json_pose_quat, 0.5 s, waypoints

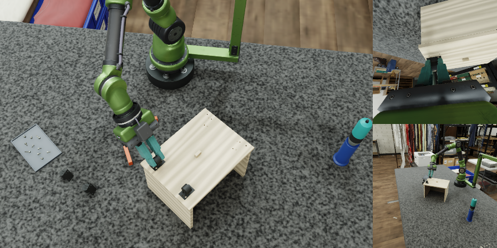R 449 40 205, 36 47 -81, -79 61 0, 17. Camera 894 192 1108, -52 -8 -85, -13 99 -1
{"arm": {"position": [0.449, 0.040, 0.205], "rotation": [0.277, -0.420, 0.853, 0.137], "gripper": 0.017}}

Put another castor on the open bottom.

{"arm": {"position": [0.447, 0.041, 0.199], "rotation": [0.288, -0.411, 0.854, 0.140], "gripper": 0.000}}
